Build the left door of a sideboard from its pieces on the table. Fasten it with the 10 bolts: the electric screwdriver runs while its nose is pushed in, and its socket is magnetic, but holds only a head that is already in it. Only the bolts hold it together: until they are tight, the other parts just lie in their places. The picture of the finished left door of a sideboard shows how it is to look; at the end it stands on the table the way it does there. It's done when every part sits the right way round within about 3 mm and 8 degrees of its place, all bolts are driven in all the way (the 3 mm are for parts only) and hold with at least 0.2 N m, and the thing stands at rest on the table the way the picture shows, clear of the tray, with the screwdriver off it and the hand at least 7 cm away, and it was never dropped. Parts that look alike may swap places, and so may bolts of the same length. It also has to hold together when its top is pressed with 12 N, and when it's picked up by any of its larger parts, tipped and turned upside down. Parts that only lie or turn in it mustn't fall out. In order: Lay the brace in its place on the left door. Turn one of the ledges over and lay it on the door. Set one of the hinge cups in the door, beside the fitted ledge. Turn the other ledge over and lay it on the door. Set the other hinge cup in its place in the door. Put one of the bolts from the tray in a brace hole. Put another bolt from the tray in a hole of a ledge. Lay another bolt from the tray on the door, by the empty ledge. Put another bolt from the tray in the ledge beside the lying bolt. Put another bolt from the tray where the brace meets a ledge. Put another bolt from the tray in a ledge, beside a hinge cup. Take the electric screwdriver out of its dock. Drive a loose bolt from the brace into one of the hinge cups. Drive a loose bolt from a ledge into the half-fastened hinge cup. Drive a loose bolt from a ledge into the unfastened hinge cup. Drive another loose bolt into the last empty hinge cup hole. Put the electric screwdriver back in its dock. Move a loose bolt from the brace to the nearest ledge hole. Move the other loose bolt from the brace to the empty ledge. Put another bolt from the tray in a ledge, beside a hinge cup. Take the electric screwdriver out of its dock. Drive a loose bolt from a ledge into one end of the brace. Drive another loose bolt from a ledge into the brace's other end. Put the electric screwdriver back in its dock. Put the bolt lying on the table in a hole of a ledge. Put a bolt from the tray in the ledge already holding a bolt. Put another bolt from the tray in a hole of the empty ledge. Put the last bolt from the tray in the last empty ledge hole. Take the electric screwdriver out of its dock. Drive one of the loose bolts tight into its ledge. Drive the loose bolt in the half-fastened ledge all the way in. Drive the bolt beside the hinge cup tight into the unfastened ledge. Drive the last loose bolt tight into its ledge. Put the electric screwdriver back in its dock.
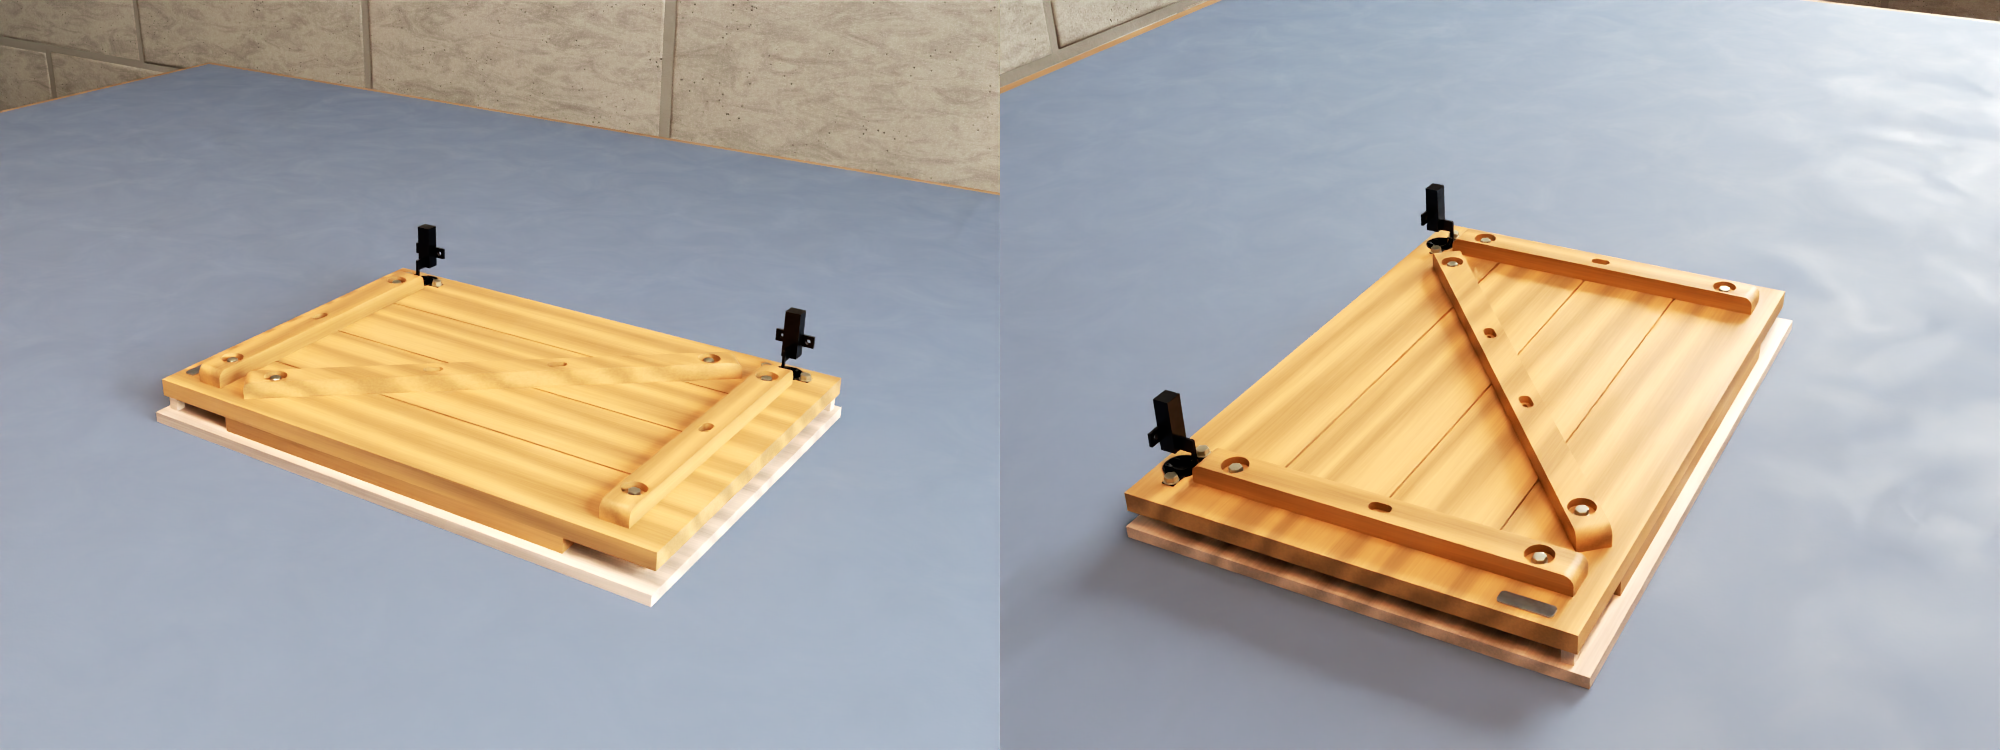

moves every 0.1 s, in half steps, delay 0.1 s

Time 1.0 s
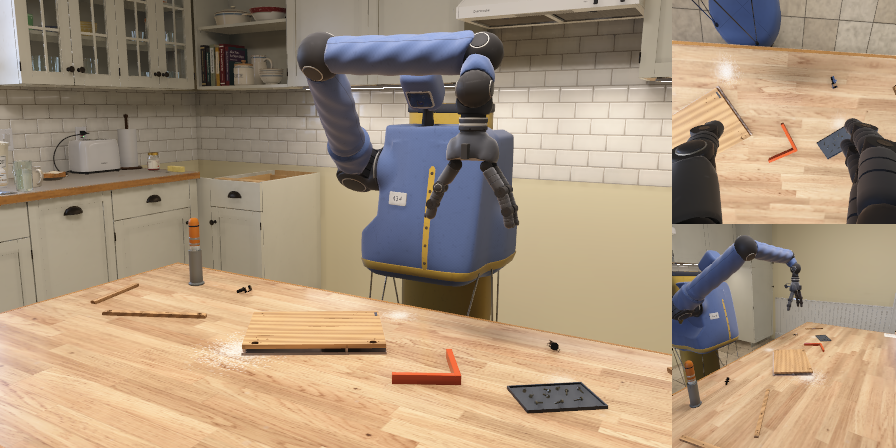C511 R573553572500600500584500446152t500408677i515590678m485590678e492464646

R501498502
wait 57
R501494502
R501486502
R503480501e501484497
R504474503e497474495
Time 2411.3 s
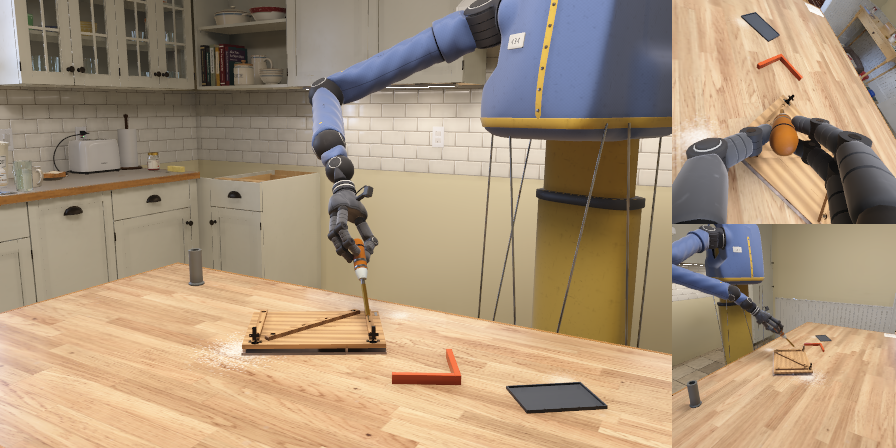C511 R514581602515571431427461444018t500475675i515518677m485513676e495486767

R510456426542484515500
R508460429542486515500t500520492e472458327
R508462432538486513500
R511472445531490506500
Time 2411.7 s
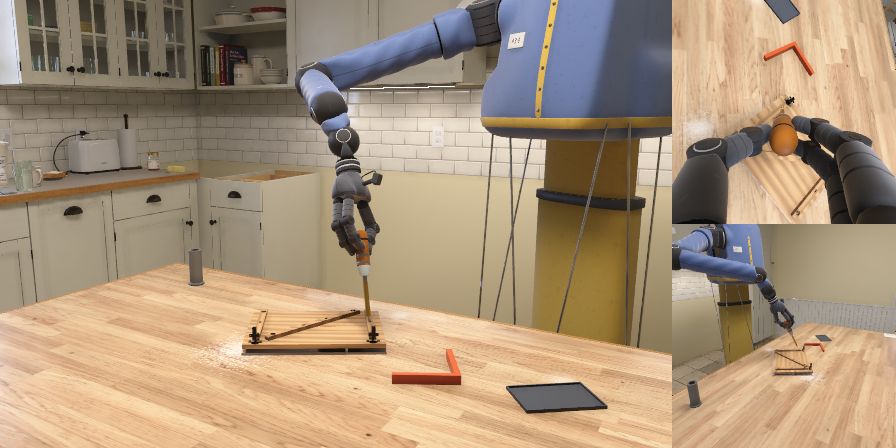C511 R515575589513587453436471428018t500475675i515518677m485513676e486476734

R508484458522494505500
R507502475512496504500
R506514487
R504510495
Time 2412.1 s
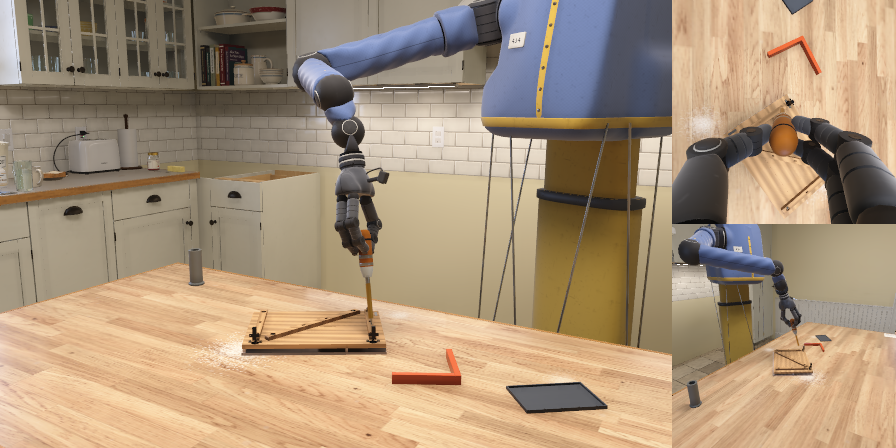C511 R516573580512594469442481421018t500475675i515518677m485513676e486470711

hold
hold
hold
hold
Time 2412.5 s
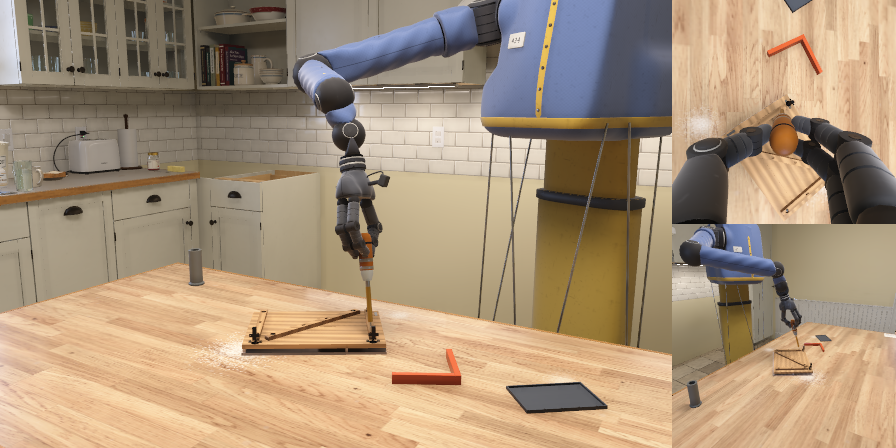C511 R516574580512594469442481421018t500475675i515518677m485513676e486471710

hold
hold
hold
hold
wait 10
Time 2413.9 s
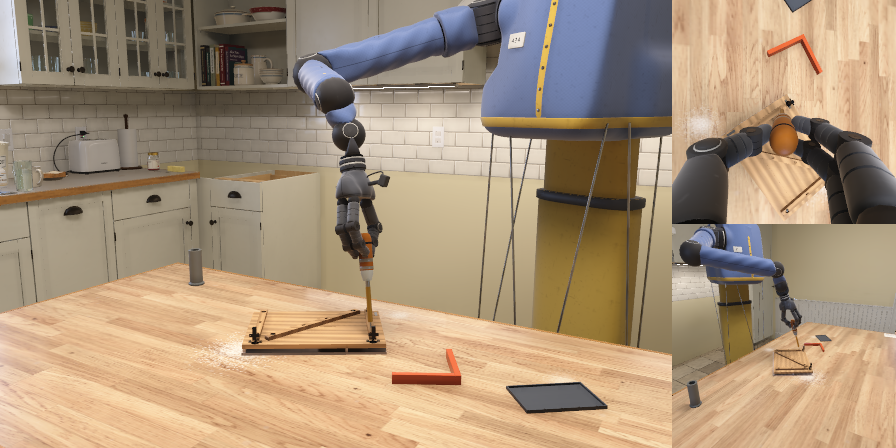C511 R516574580512594469442481421018t500475675i515518677m485513676e486471710

hold
hold
hold
hold
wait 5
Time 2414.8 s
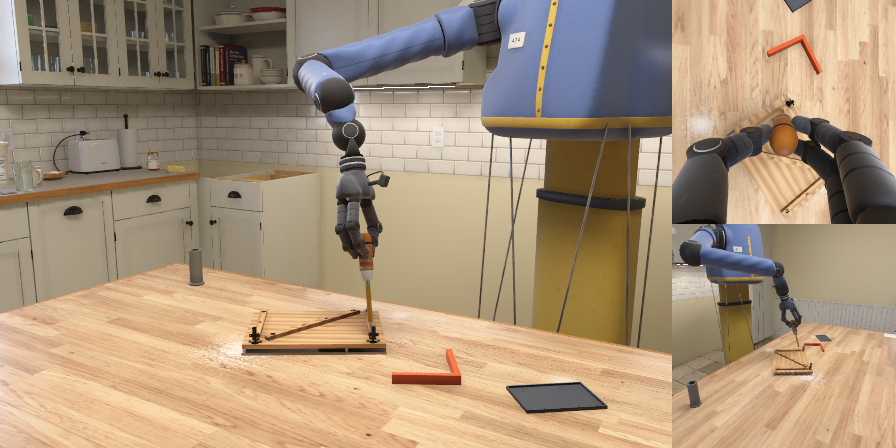C511 R516574580512594469442481421018t500475675i515518677m485513676e486471710

hold
hold
hold
hold
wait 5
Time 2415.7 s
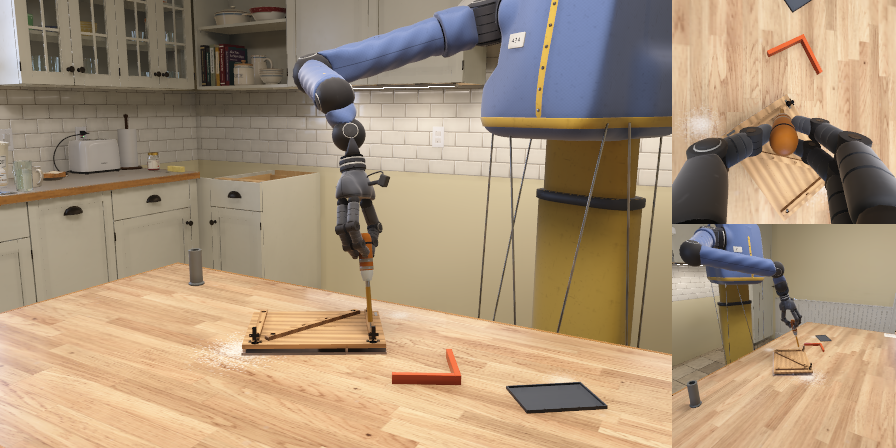C511 R516574580512594469442481421018t500475675i515518677m485513676e486471710

hold
hold
hold
hold
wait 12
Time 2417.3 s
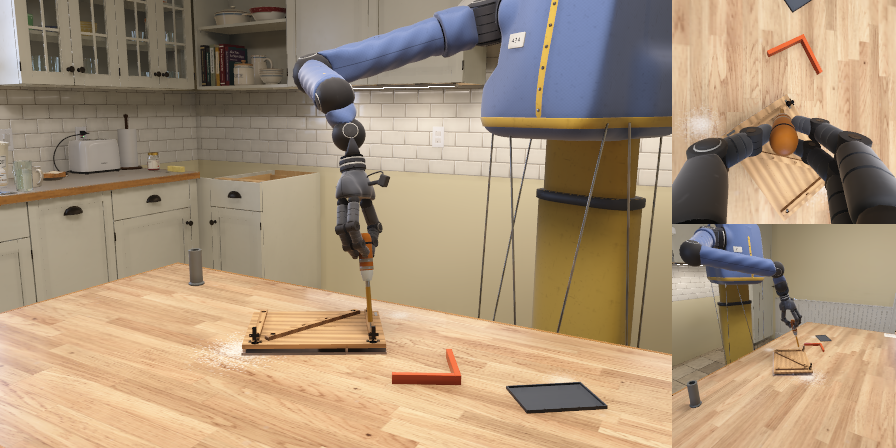C511 R516574580512594469442481421018t500475675i515518677m485513676e486471710

hold
hold
hold
hold
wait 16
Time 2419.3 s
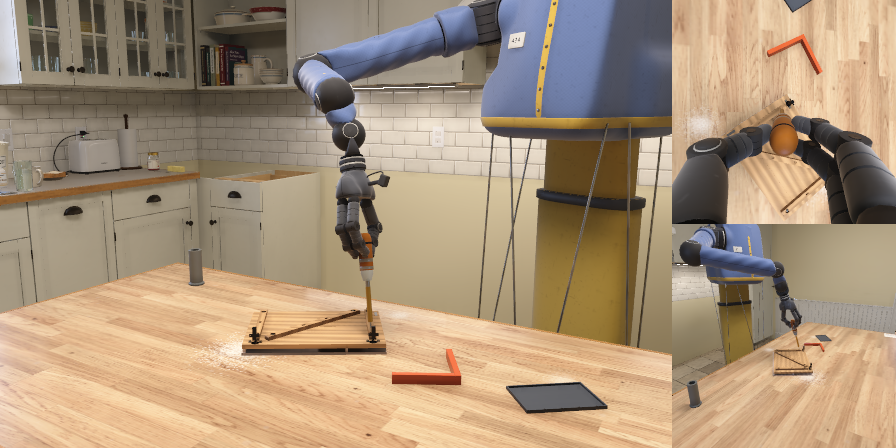C511 R516574580512594469442481421018t500475675i515518677m485513676e486471710

hold
hold
hold
hold
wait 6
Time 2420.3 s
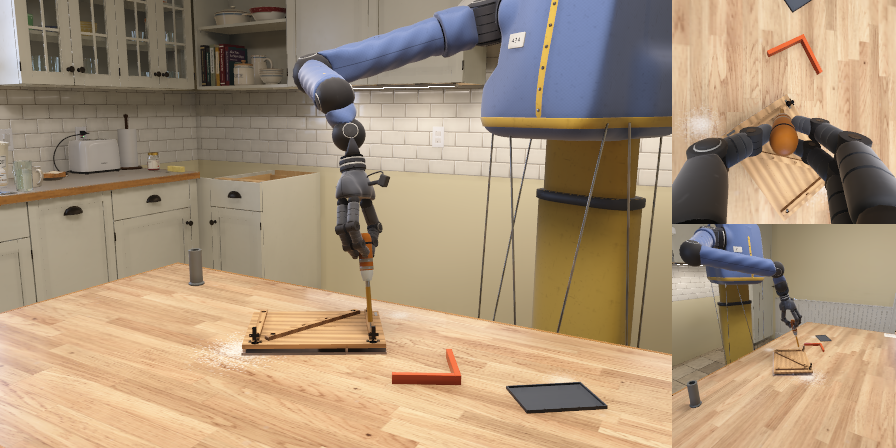C511 R516574580512594469442481421018t500475675i515518677m485513676e486471710

hold
hold
hold
hold
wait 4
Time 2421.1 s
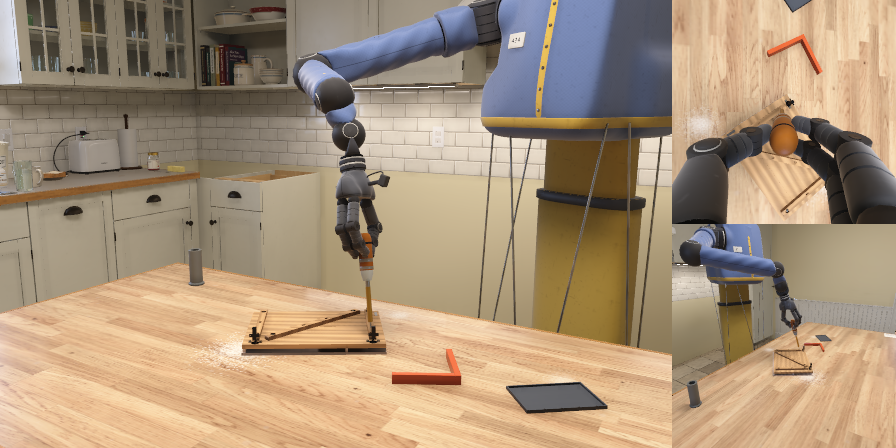C511 R516574580512594469442481421018t500475675i515518677m485513676e486471710

hold
hold
hold
hold
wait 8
